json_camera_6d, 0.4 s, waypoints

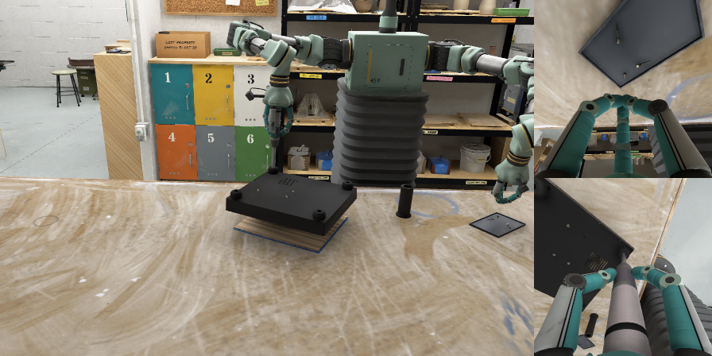R 27 -147 1419, -7 92 38, 35 -34 87, 23, tips 0 -18 146, 19 11 146, -16 9 146. L 740 68 1399, 1 79 62, -91 26 -31, 0, tips 0 4 145, 4 -4 145, -6 -3 146. Base. Camera 641, 1 -93 -38
{"right": {"position": [0.027, -0.147, 1.419], "rotation": [-0.933, -0.195, 0.301, 0.352, -0.335, 0.874], "gripper": 0.023, "thumb": [0.000, -0.018, 0.146], "index": [0.019, 0.011, 0.146], "middle": [-0.016, 0.009, 0.146]}, "left": {"position": [0.740, 0.068, 1.399], "rotation": [0.404, 0.560, -0.723, -0.915, 0.258, -0.311], "gripper": 0.000, "thumb": [0.000, 0.004, 0.145], "index": [0.004, -0.004, 0.145], "middle": [-0.006, -0.003, 0.146]}, "base": [0.000, 0.000, 0.000]}

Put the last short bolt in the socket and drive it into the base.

{"right": {"position": [0.023, -0.140, 1.426], "rotation": [-0.932, -0.204, 0.300, 0.356, -0.351, 0.866], "gripper": 0.023, "thumb": [0.000, 0.012, 0.126], "index": [-0.018, -0.011, 0.115], "middle": [0.022, -0.012, 0.114]}, "left": {"position": [0.739, 0.068, 1.398], "rotation": [0.404, 0.561, -0.723, -0.915, 0.259, -0.310], "gripper": 0.048, "thumb": [0.000, -0.025, 0.122], "index": [-0.031, 0.018, 0.108], "middle": [0.031, 0.018, 0.108]}, "base": [0.000, 0.000, 0.000]}
